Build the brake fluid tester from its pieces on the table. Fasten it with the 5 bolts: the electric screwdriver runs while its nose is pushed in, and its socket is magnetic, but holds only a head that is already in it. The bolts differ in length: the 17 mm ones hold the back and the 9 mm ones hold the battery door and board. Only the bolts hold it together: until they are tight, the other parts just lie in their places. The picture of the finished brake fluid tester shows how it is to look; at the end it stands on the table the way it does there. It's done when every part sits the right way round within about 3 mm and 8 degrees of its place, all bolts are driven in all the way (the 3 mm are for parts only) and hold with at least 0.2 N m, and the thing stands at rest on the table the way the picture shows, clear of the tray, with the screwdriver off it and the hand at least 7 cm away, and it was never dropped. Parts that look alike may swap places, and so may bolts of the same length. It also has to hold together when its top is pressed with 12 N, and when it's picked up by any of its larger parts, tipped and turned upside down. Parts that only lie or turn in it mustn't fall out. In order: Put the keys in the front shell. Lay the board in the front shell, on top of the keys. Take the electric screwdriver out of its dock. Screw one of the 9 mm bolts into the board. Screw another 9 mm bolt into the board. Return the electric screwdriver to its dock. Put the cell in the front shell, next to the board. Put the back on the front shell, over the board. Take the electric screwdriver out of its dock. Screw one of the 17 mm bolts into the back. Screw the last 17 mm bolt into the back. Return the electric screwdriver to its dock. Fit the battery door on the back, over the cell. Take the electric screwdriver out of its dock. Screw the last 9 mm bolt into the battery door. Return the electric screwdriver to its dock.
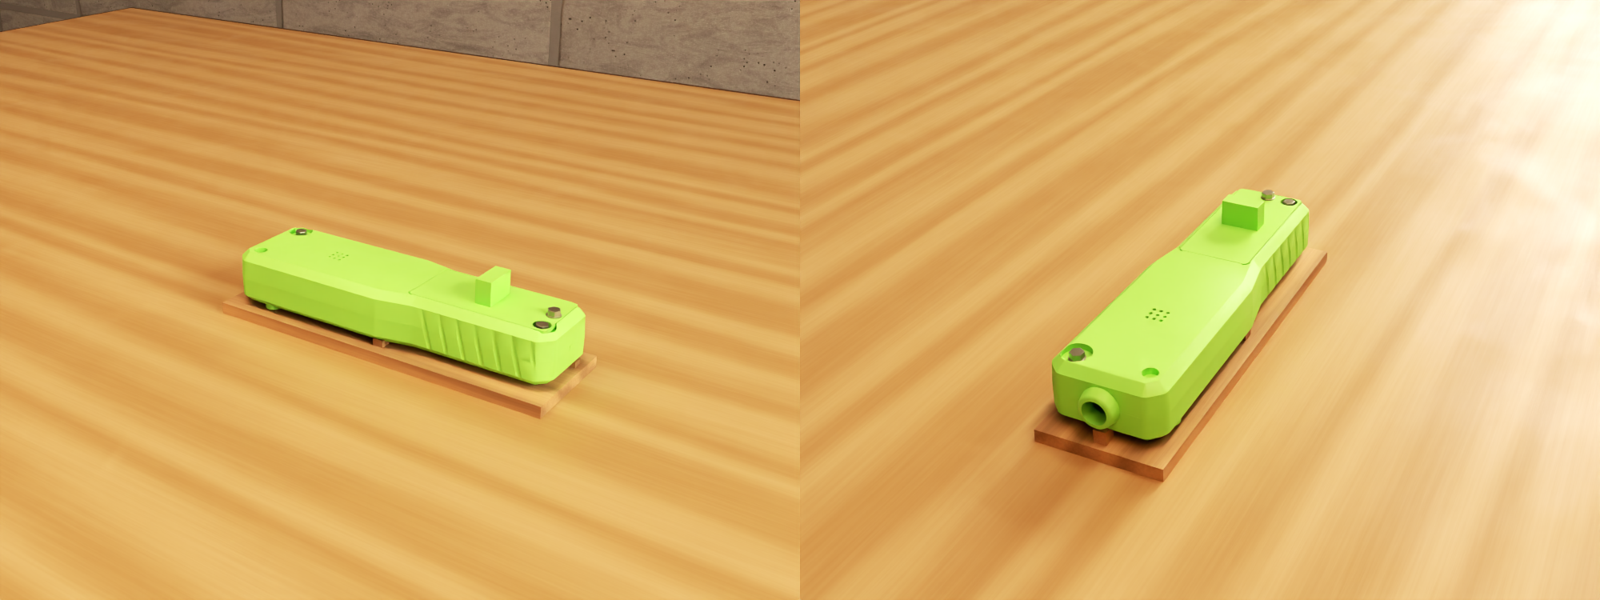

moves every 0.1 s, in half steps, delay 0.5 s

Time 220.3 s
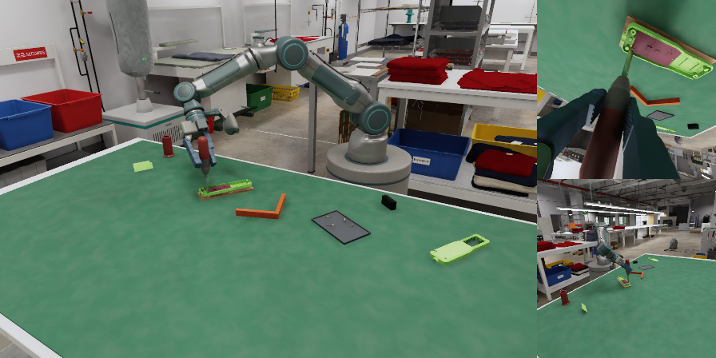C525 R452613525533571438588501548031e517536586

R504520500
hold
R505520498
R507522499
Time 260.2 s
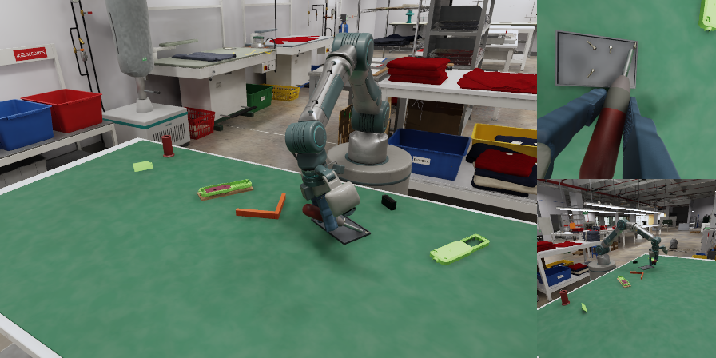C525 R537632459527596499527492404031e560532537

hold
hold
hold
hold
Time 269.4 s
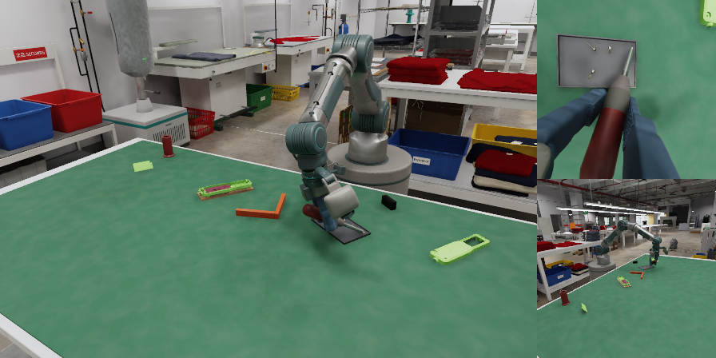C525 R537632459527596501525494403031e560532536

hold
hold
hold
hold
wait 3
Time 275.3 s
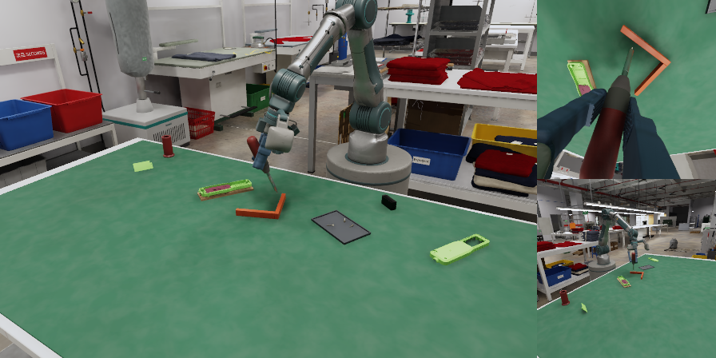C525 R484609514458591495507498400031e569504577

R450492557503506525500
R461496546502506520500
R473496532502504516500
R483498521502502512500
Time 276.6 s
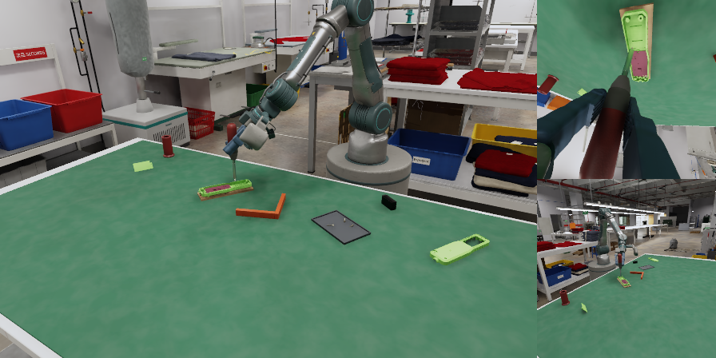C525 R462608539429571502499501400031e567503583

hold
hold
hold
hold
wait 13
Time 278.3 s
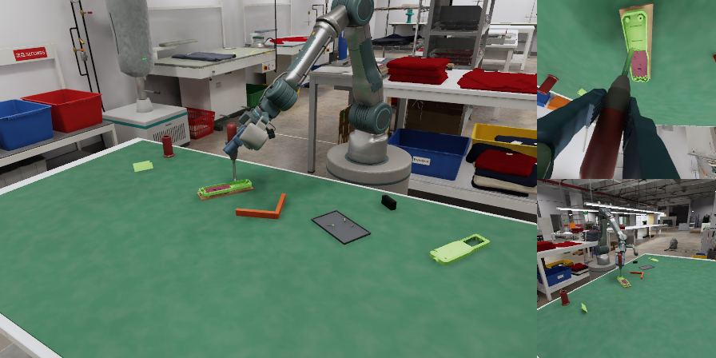C525 R462608539429571502499501400031e567503583

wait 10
R501498498
R494500493
R488504488
R483506484
R485506485
R491506490
R496504494
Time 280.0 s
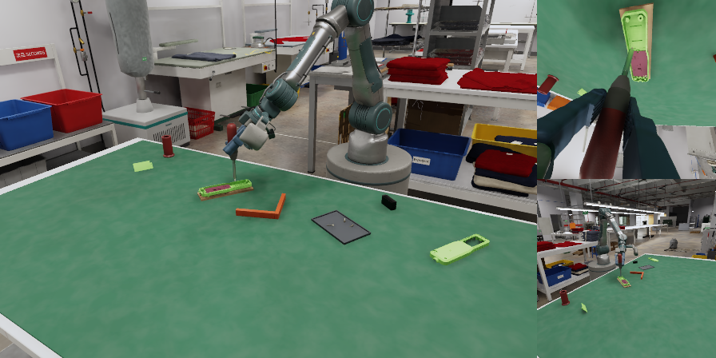C525 R461608539429571501499501400031e566503583

hold
hold
hold
hold
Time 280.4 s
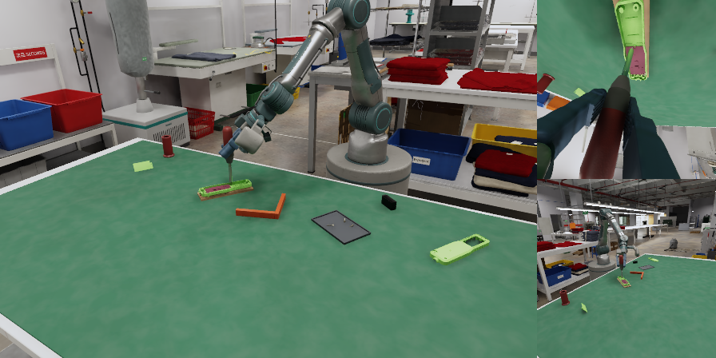C525 R458610536430571502498501400031e563505580

hold
hold
R504496502
R504498502
R504500502
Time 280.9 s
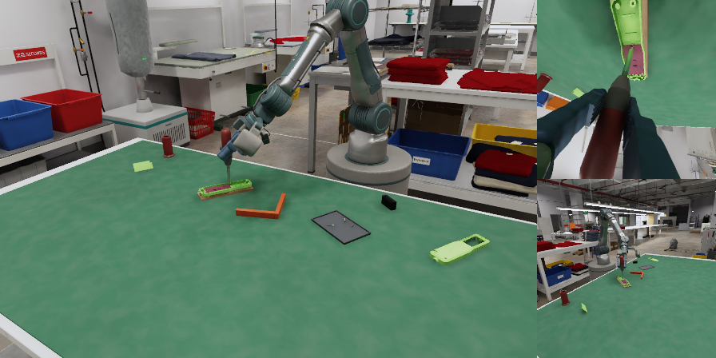C525 R457611535429571501499501400031e562506579

R504502502
hold
R504500502
R502500501
R502502501
R501500503
R501500503
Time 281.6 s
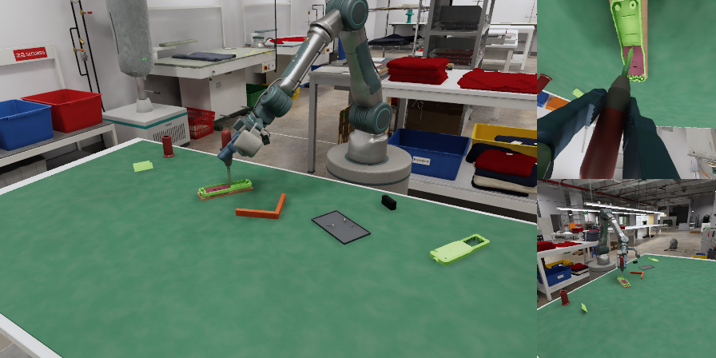C525 R457612535429571501499501400031e562506579

R502500501
R502496501500500500500
hold
hold
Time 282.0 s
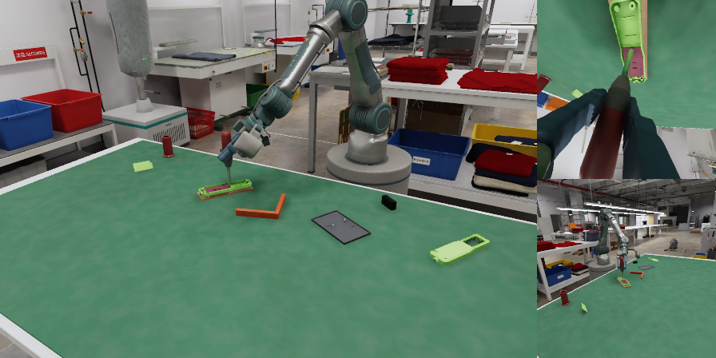C525 R457613535430571501499501400031e561506579

hold
hold
hold
hold
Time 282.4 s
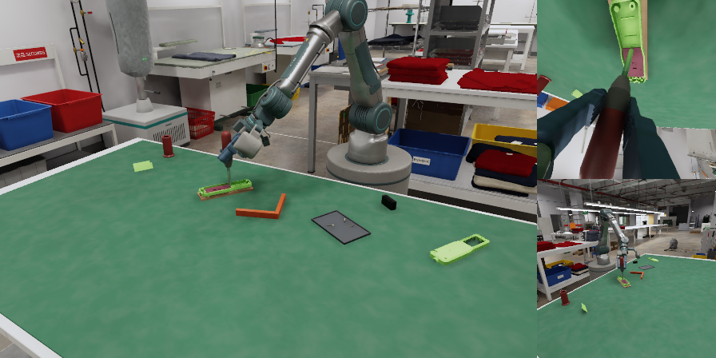C525 R457613535430571501499500400031e561506579

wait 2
R502496501502502501500
hold
R503498499
R505498498
R506498500
R506498502
R505498504
R502498505
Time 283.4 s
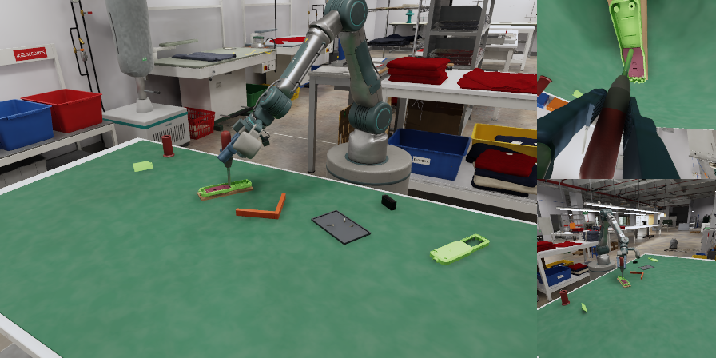C525 R457613535430571502498501400031e561506578

R500498504
R498498504
R499498502
R501498498
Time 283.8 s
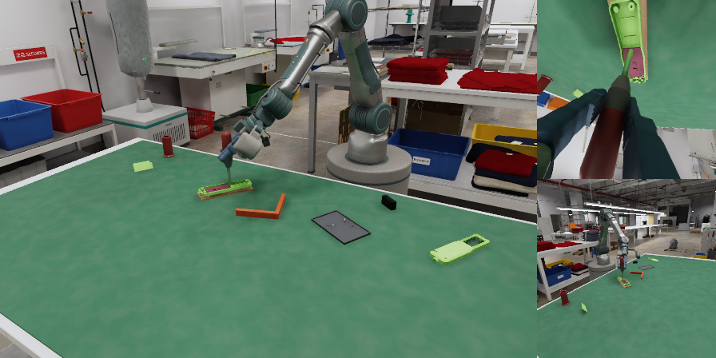C525 R457613535429571502498501400031e561506579

R502496496
R503496497
R505496498
R506496500
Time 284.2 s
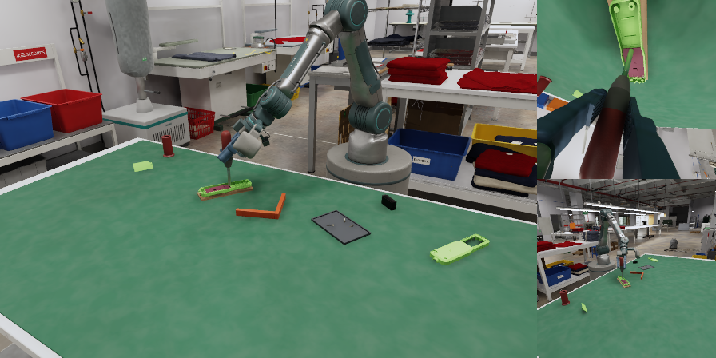C525 R457613536430571502498501400031e561506579

hold
R503496503
hold
R502498501
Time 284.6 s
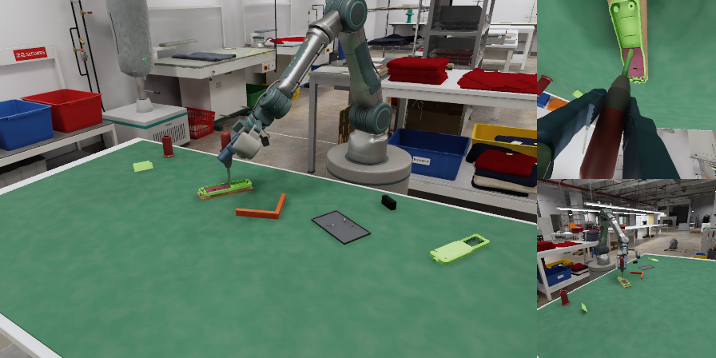C525 R457613535430571503498502400031e561506578

hold
hold
hold
hold
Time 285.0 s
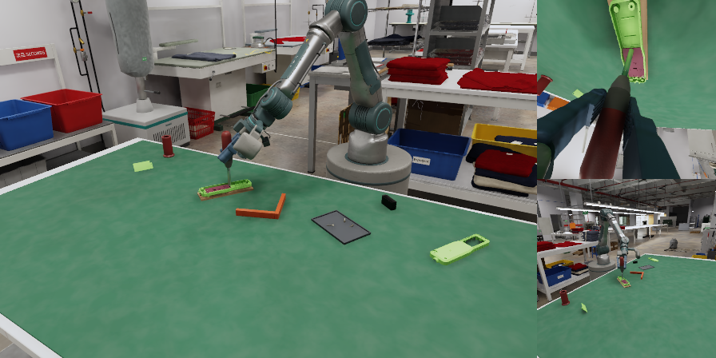C525 R457613535429571502498501400031e561506579

hold
hold
hold
R502500501
R502506501
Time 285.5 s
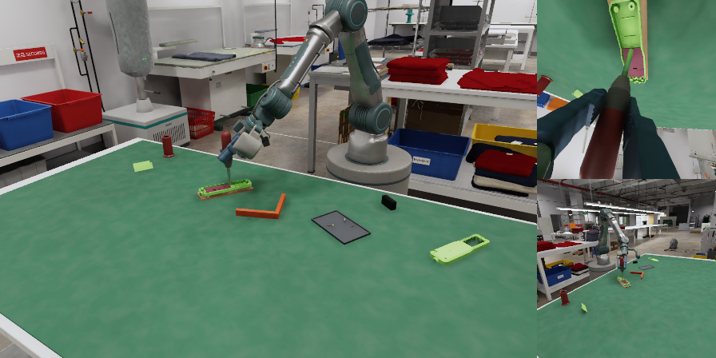C525 R457613535430571503498501400031e561506578

R502510501
R502512501
R502512501
R502512501
R502516501
R499516502498500499500
R499518502
hold
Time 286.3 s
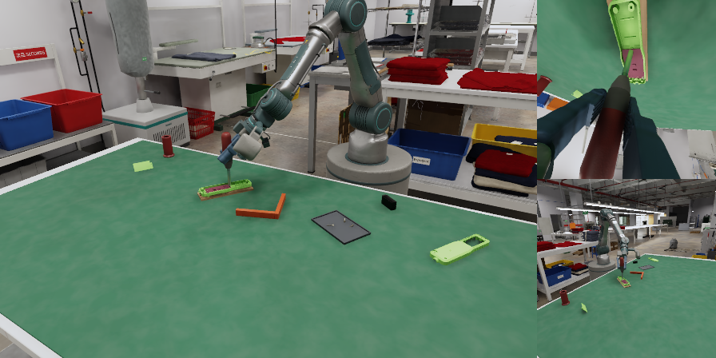C525 R457614535429571503498502400031e560507578

hold
R500518500
hold
hold
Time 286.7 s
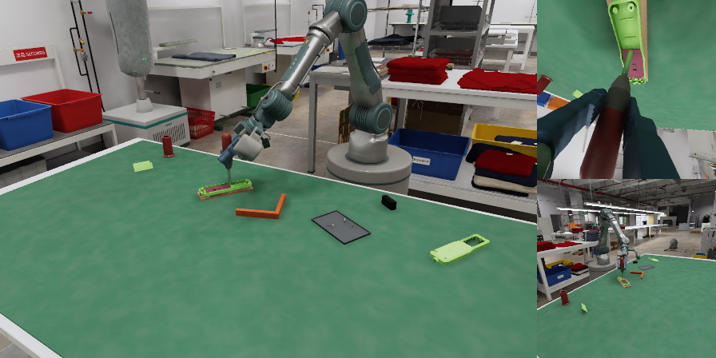C525 R457614535429571503498502400031e560507578

R499516502
hold
hold
R499516502
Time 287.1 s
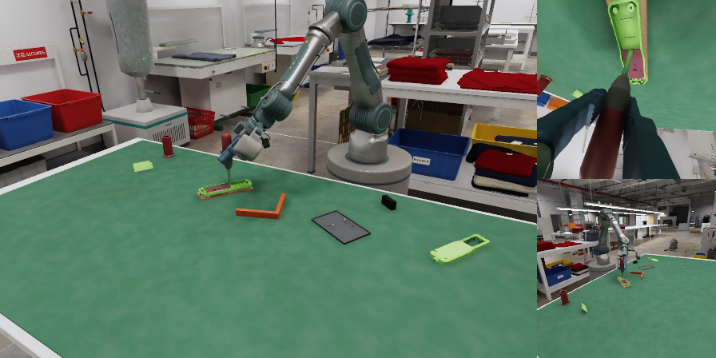C525 R457614535429571503498502400031e560507577

hold
R499518502
hold
hold
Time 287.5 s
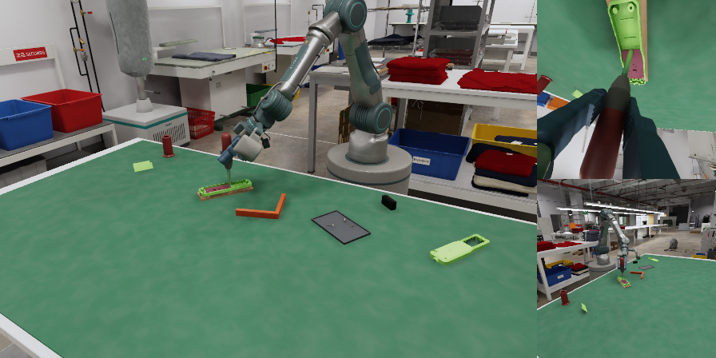C525 R457614535429571503498502400031e560507577

R499516502
hold
hold
R499516502
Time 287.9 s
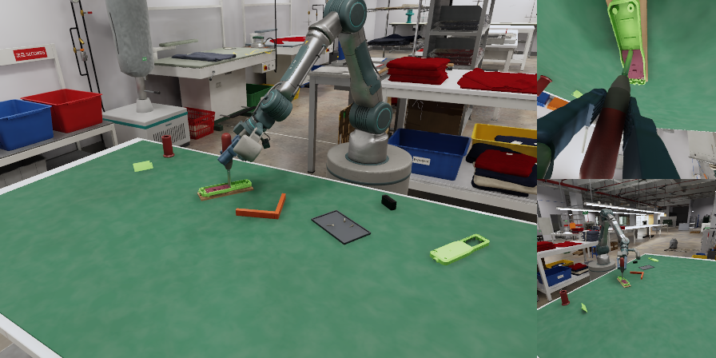C525 R457614535429571503498502400031e560507577

hold
R499518502
hold
hold
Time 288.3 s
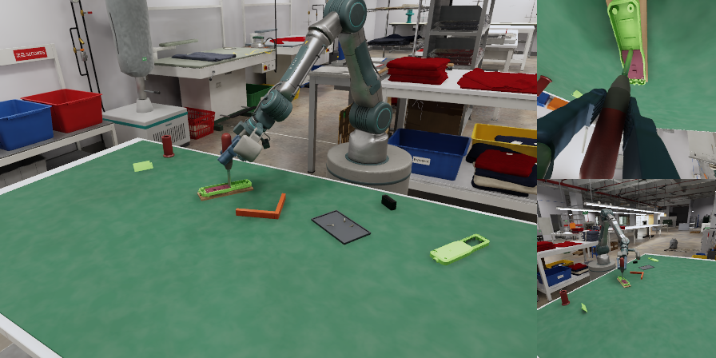C525 R457614535429571503498502400031e560507577

R500516500
hold
R499516502
hold
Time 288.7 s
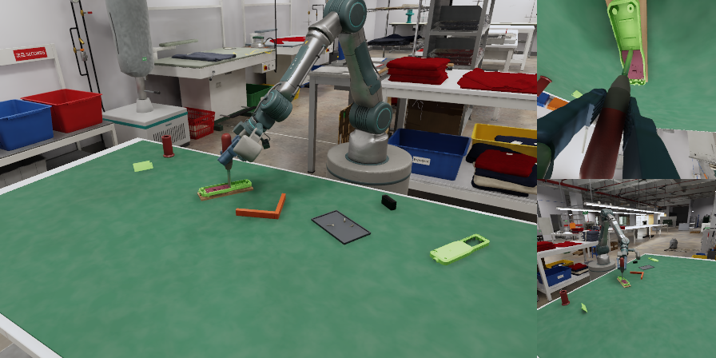C525 R457615535429571503498502400031e560507577

hold
hold
hold
hold
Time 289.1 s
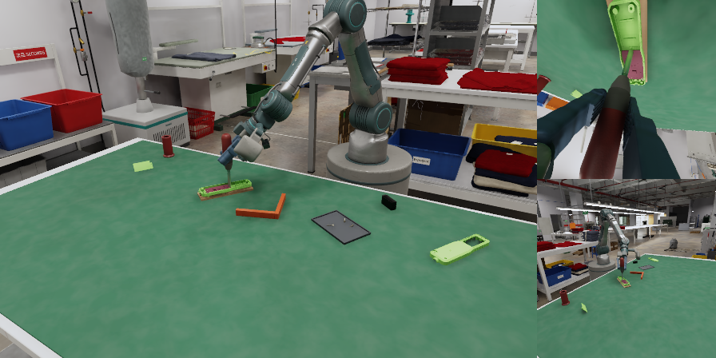C525 R457615535429571503498502400031e560507577

hold
hold
hold
hold
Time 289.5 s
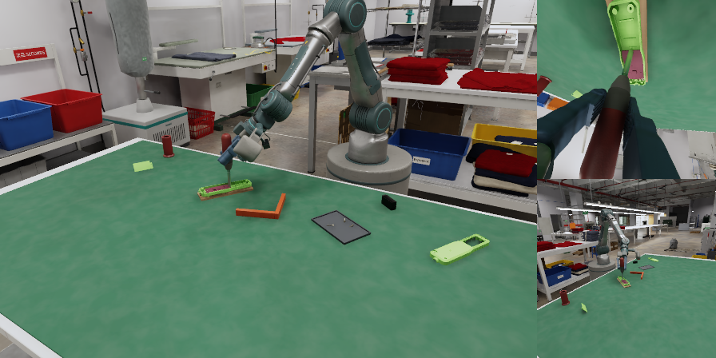C525 R457615535429571503498502400031e560507577

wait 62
R499506502
R499496502
R499492502498500499500
R499492502499500497500
R496496498502500496500
R494498498503500493500
R490498498504500491500
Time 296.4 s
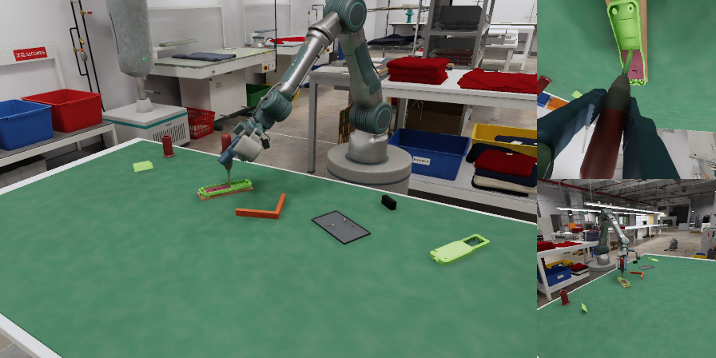C525 R457614535430571503498502400031e560507578

R488500497505500489500
R487500495505500487500
R485502494507500483500
R485502494508500482500
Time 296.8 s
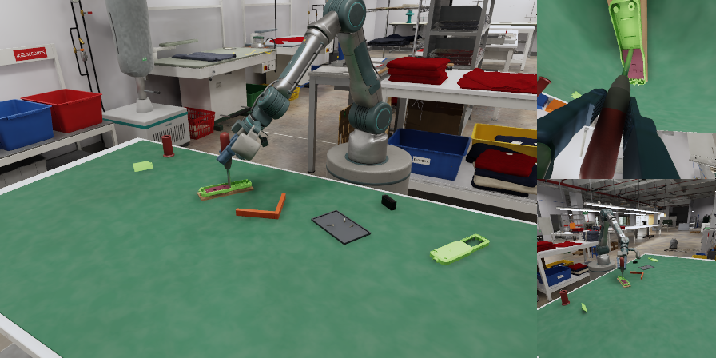C525 R456614535433574504498503400031e559507577

R484502496508500482500
R485504494507498483500
R485504494507498483500
R487506495507500483500
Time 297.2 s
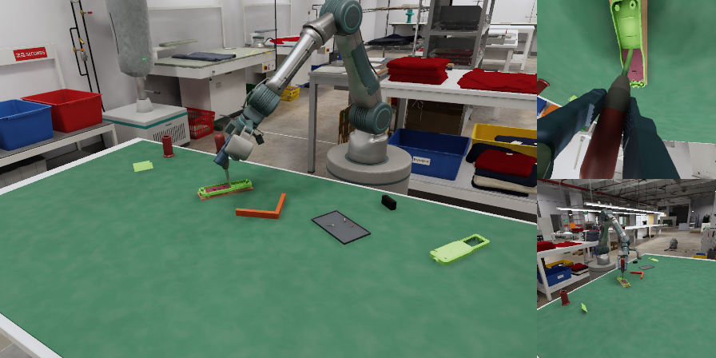C525 R453615534441581507498508400031e555510576

R487506495507500483500
R489504495506500485500
R491502496505500487500
R497502497506500492500
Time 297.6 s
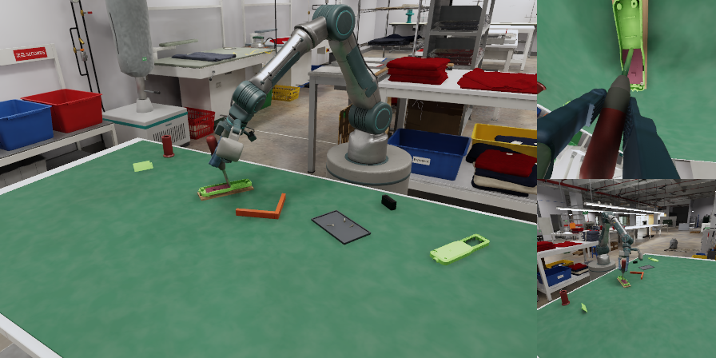C525 R450616532452587511500513401031e549514573

R499498497502500494500
R501490498
R498482499501500498500
R498480499
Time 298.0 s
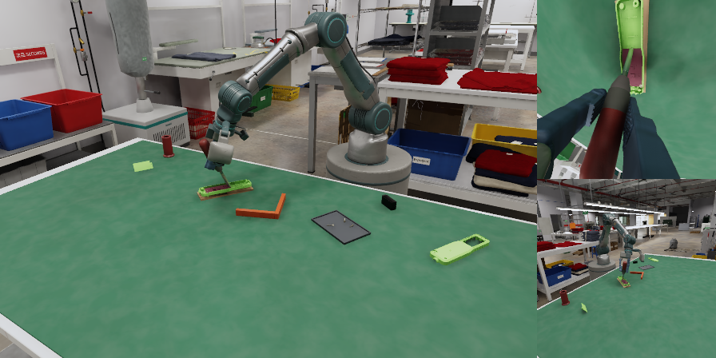C525 R447618531463592516502518402031e543519570

R496484498
hold
R500492500
hold
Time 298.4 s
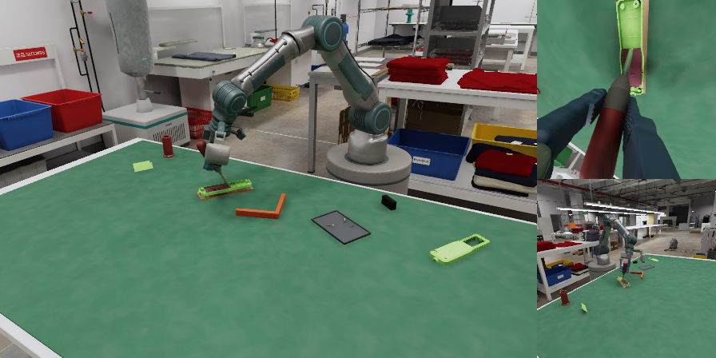C525 R447617531466592517502519402031e542520569

hold
hold
hold
hold
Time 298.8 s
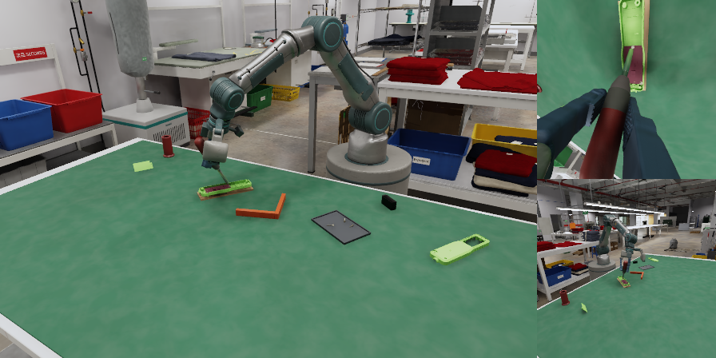C525 R446616531466592517502519402031e541520569

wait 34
R504492502
R504476502
R500458506499498502500
R491438522498496504500
R480434543498492506500
R466446566496490509500
R459466581495486511500
R455480587495486511500
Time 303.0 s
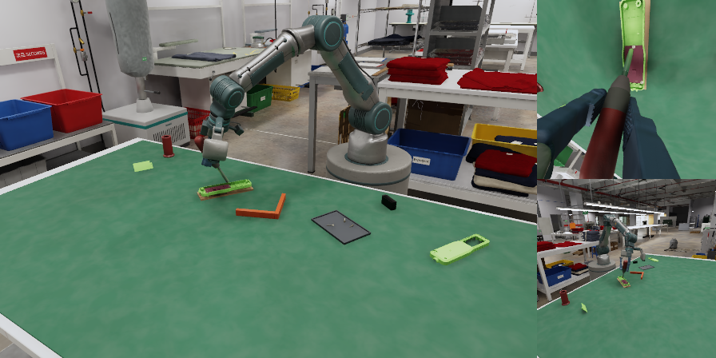C525 R446612531465592517503519402031e543519570

R452480588493486512500
R450482587493486512500
R451478590495486513500
R455476592495486511500
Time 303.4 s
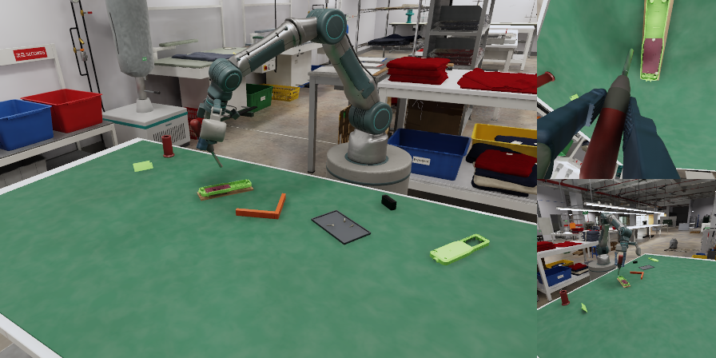C525 R439603543459591512509517402031e545514578

R455474592493486510500
R453474591493486512500
R451476590493486512500
R453478591493486512500
